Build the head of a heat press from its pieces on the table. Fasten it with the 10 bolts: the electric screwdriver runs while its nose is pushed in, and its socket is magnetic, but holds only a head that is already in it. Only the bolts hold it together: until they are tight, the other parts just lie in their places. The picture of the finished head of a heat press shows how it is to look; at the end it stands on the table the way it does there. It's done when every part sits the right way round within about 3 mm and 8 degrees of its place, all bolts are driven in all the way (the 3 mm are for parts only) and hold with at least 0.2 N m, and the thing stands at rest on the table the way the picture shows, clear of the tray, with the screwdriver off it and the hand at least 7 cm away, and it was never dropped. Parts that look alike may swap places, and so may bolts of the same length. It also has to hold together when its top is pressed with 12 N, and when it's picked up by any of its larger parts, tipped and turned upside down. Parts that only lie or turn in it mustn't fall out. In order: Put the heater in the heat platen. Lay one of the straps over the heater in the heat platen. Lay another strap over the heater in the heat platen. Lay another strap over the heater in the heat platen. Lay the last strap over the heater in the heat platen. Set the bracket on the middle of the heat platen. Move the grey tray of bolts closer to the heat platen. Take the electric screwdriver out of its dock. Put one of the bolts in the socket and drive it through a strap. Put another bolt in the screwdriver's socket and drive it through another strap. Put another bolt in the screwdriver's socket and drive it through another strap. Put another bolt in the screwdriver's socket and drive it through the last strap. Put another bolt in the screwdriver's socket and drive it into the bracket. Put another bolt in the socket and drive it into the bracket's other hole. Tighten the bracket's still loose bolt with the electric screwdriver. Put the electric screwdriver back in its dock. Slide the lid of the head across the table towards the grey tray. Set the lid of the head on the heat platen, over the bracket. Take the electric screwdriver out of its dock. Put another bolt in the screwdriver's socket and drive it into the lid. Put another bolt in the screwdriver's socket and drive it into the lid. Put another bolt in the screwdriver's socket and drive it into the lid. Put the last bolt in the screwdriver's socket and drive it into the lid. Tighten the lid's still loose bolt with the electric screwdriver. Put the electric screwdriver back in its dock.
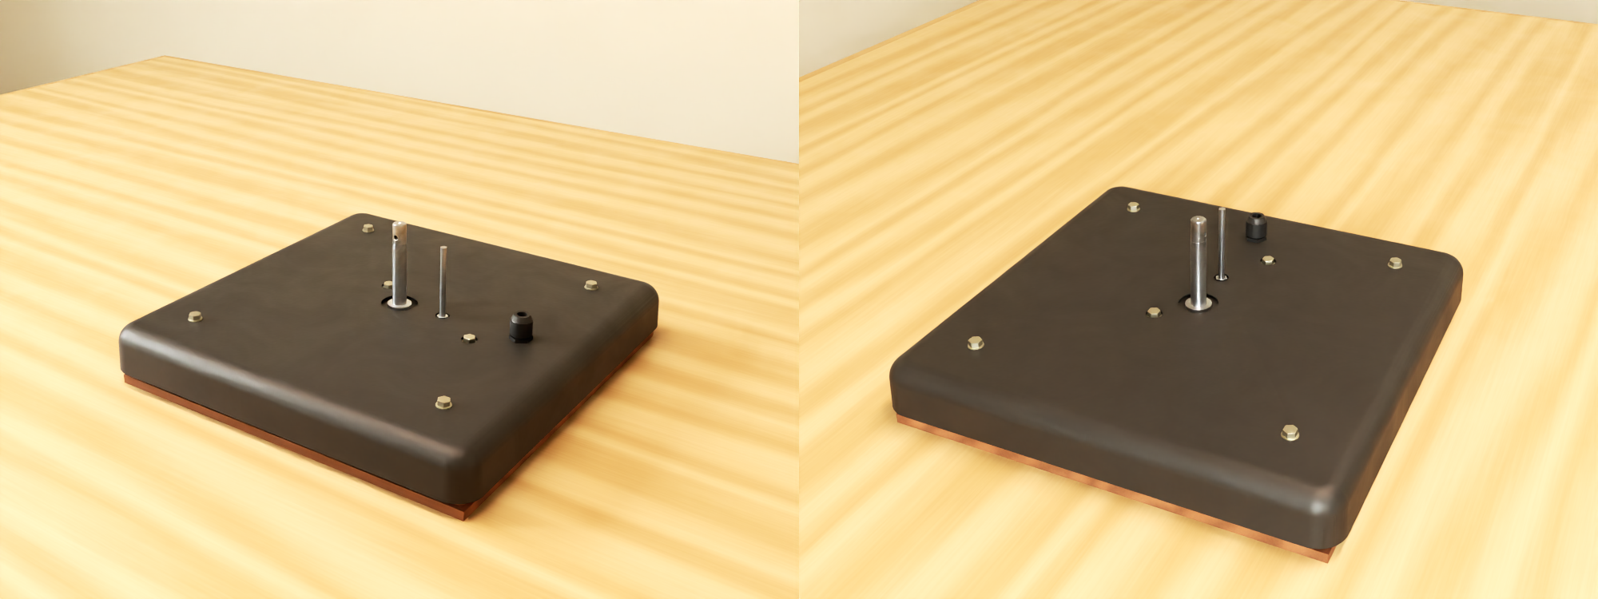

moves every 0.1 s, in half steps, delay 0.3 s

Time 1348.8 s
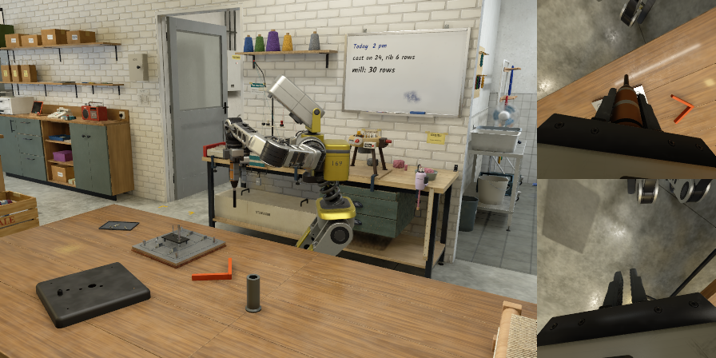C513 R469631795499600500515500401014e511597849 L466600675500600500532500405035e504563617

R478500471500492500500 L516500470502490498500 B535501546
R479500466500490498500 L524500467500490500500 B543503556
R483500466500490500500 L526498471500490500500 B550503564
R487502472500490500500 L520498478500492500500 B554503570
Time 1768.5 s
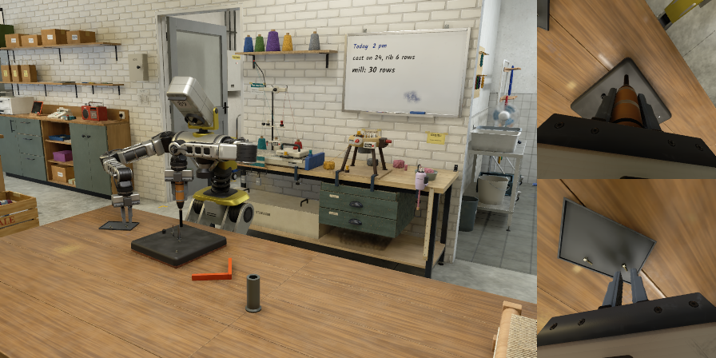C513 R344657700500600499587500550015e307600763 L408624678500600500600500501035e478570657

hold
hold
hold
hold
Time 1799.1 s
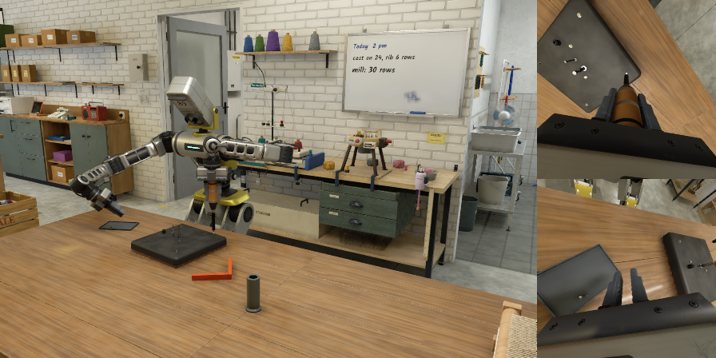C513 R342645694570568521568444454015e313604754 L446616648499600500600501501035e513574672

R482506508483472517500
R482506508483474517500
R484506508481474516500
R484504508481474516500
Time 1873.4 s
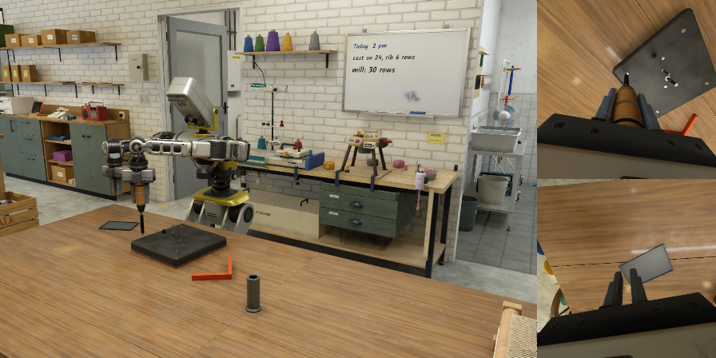C513 R326631725500600500592500462014e300589791 L379615640499600500600501501035e448567660

hold
hold
hold
hold
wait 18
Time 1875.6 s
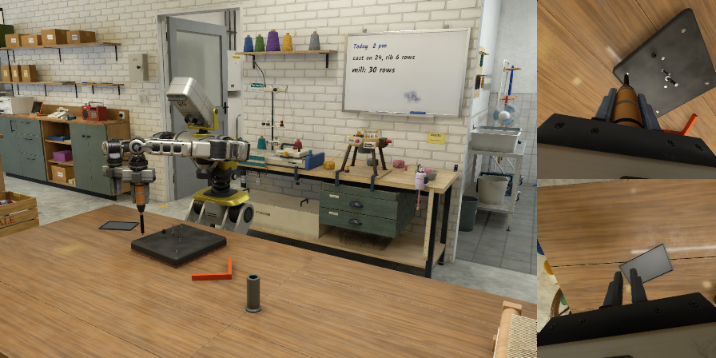C513 R326631725500600500592500462014e300589791 L379615640499600500600501501035e448567660

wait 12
L502504499
L502512499
L502514499
L500510500
L501506502
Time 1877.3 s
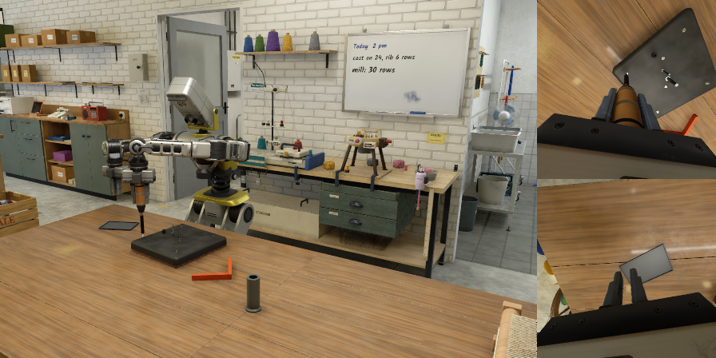C513 R326631725500600500592500462014e300589791 L379616640499600500600501501035e448568660

L501506502
L501506502
L501504502
L500502500
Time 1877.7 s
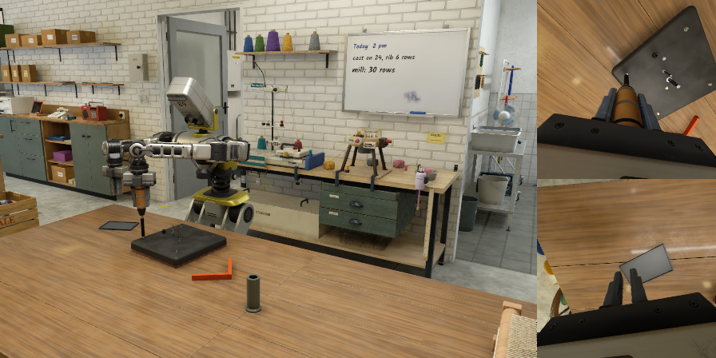C513 R326631725500600500592500462014e300589791 L379619640499600500600501502035e449569659

L501502497
hold
L502504499
hold
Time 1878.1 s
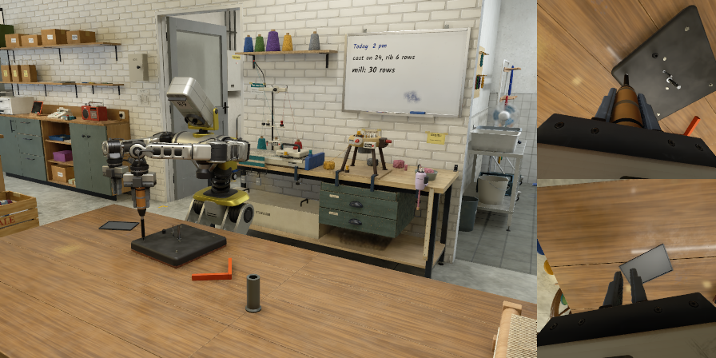C513 R326631725500600500592500462014e300589791 L379620640499600500600501501035e449570659

L503502501
hold
L501502502
hold
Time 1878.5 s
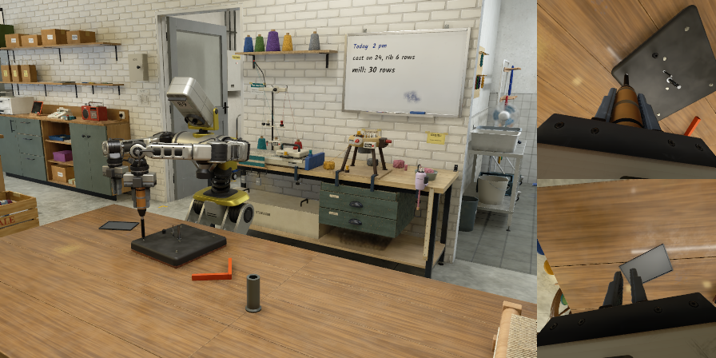C513 R326631725500600500592500462014e300589791 L379620640499600500600501501035e449570659

L497500499
hold
L497496499
hold
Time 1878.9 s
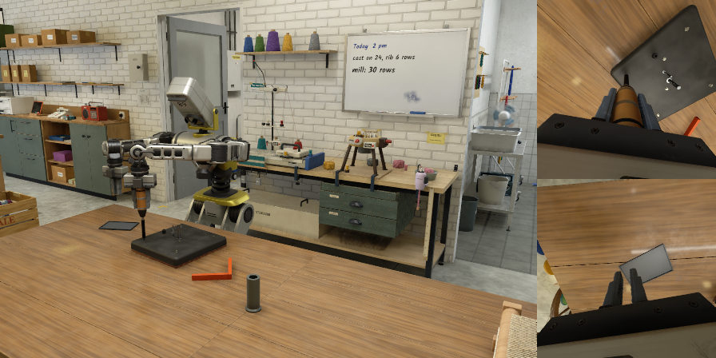C513 R326631725500600500592500462014e300589791 L379620640500600500600500502035e449570659

L499498498
hold
L500500500
hold
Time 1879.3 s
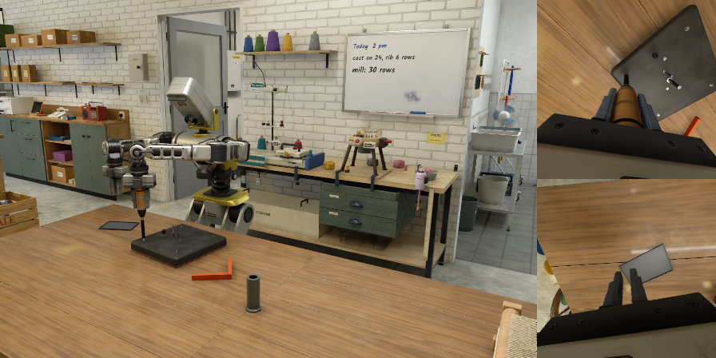C513 R326631725500600500592500462014e300589791 L379620640500600500600500502035e449570659

L500500500
hold
hold
hold
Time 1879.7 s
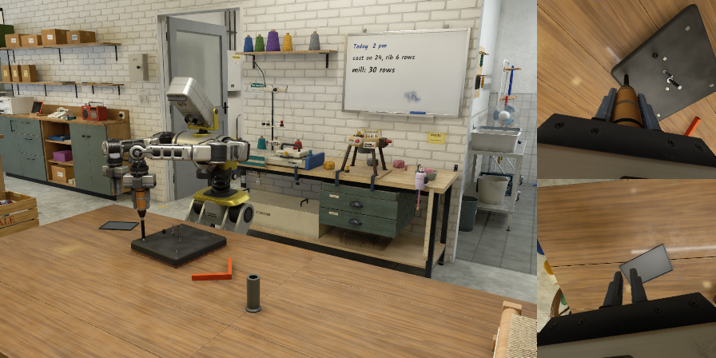C513 R326631725500600500592500462014e300589791 L379621640500600500600500501035e449570659

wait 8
L500498500
L500500500
L499502498
L500504500
L500502500
L498500496
hold
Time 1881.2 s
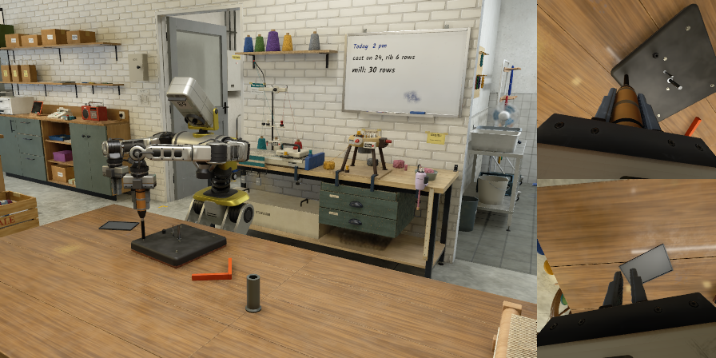C513 R326631725500600500592500462014e300589791 L379621640500600501600500501035e449571659

L501500497
L503500501
L503500501
L502500504
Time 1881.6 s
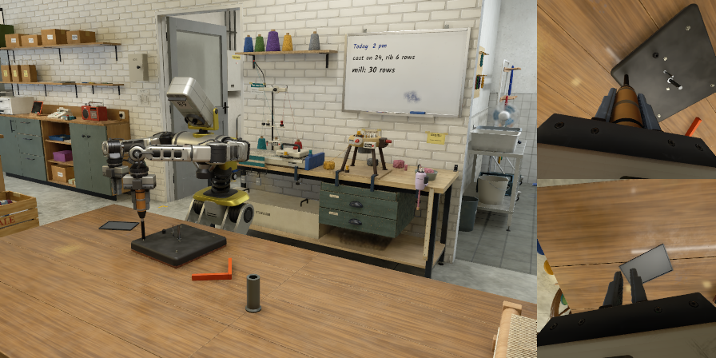C513 R326631725500600500592500462014e300589791 L379622639500600501600500501035e448571659

L499500503
L496500502
L496500500
L495502498
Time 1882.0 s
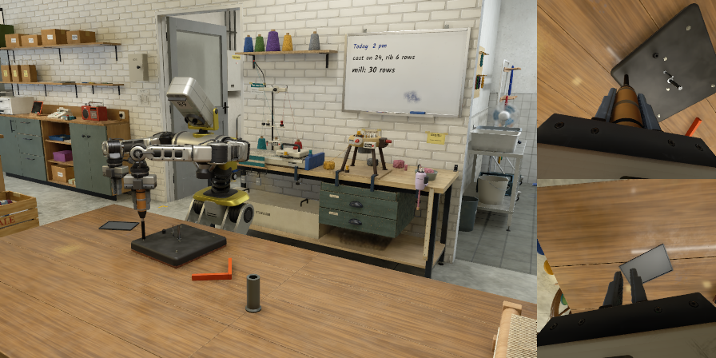C513 R326631725500600500592500462014e300589791 L379622640499600500600501502035e449571659

L497502495
L501502493
L505502496
L505502497
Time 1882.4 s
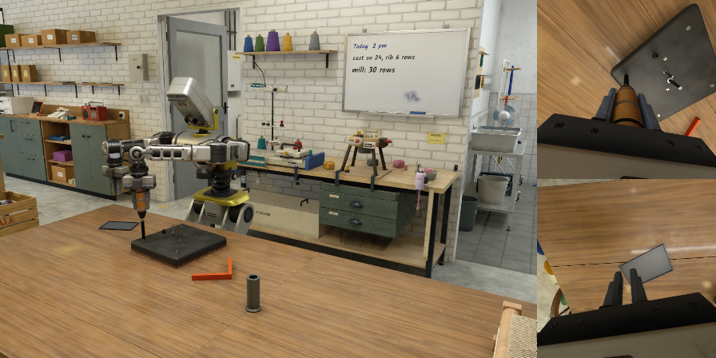C513 R326631725500600500592500462014e300589791 L379622640500600500600500502035e448571659

L505502502
L502502504
L498502505e496492502
L495502504
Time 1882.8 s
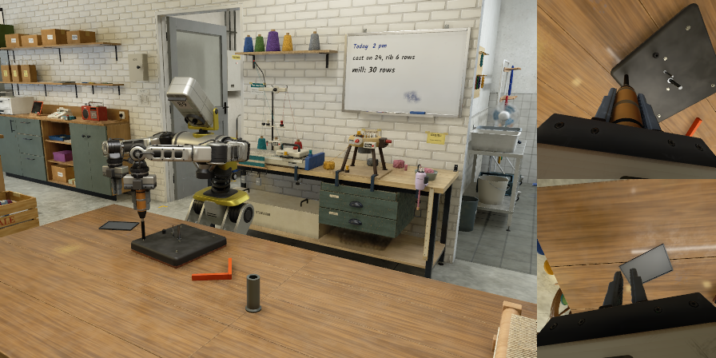C513 R326631725500600500592500462014e300589791 L380622640499600501600501501035e449571659

L494502501
L495504498
L498502496
L501502497
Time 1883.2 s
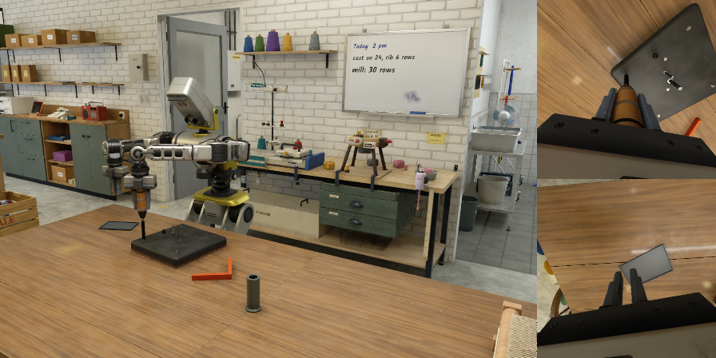C513 R326631725500600500592500462014e300589791 L379622640499600499600501502035e449570659

hold
L500506500
hold
L500508500
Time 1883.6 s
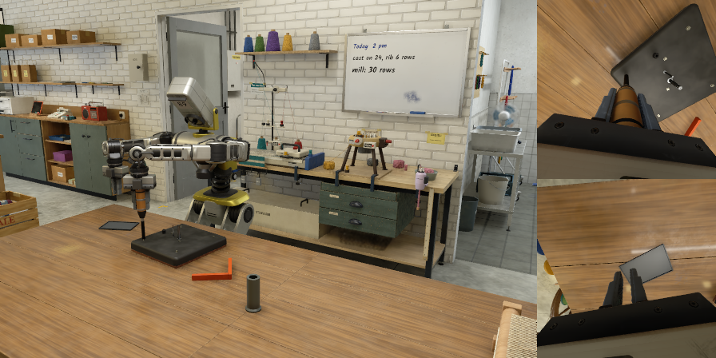C513 R326631725500600500592500462014e300589791 L379622640500600500600500501035e449570659

L499510498
L499510498
hold
hold
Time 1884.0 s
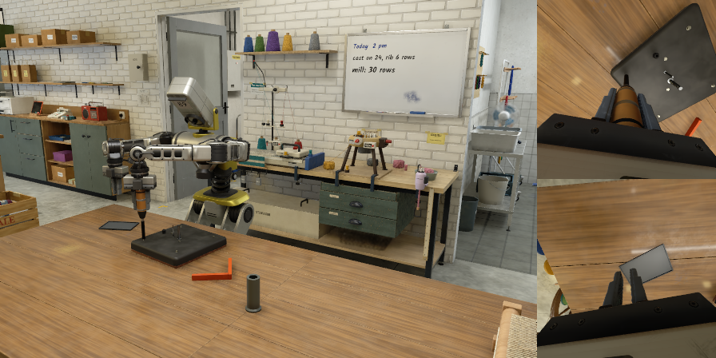C513 R326631726500600500592500462014e300589791 L379622640500600500600500501035e449570659

L500510500
hold
hold
hold
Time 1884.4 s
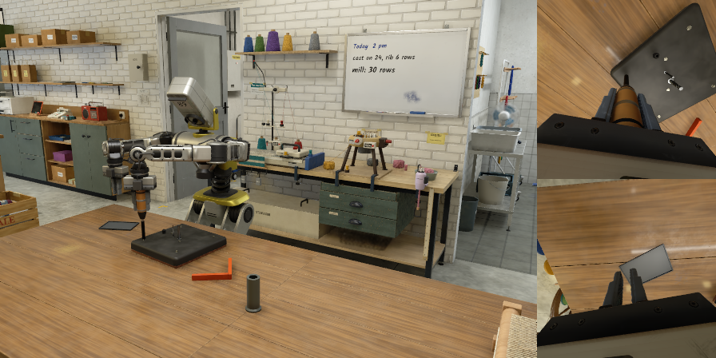C513 R327631726500600500592500462014e300589791 L379622640500600500600500502035e449570659

hold
hold
L499510498
hold
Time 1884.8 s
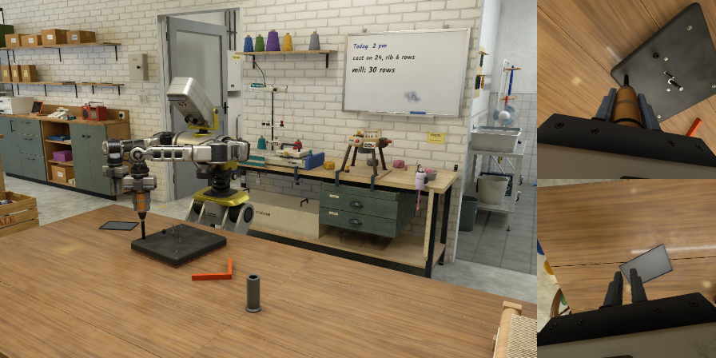C513 R327631726500600500592500462014e300589791 L379623640499600500600501502035e449571659

hold
L500508500
hold
hold
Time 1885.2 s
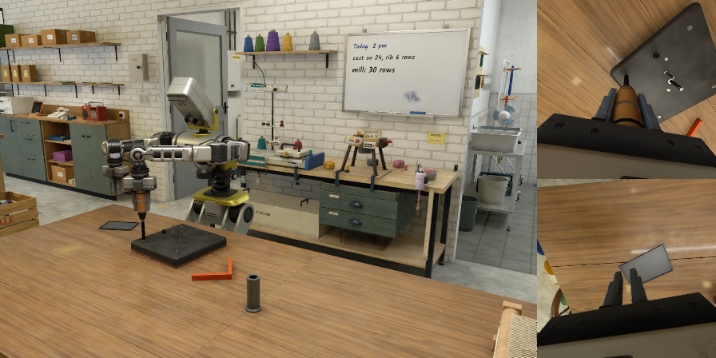C513 R327631726500600500592500462014e300589791 L379623640500600500600500502035e449571659

L499508498
hold
hold
L500510500
